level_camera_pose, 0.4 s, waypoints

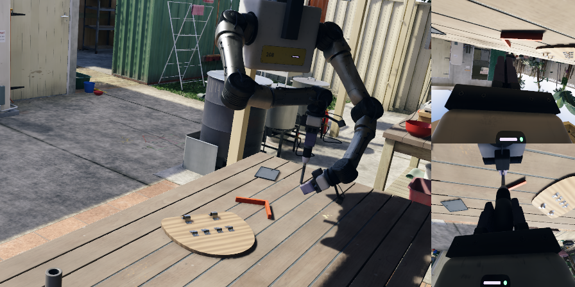R 426 496 1741, 0 100 0, -26 0 -96, 31. L 441 687 1734, -70 65 31, -40 0 -91, 2. Base. Camera 801, 4 30 95, 99 -13 0
R606624685500600500474500404031 L610672683430565531460500409002 B500500500

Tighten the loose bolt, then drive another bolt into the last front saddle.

R606624685500600500474500404000 L610672684431566530460500409004
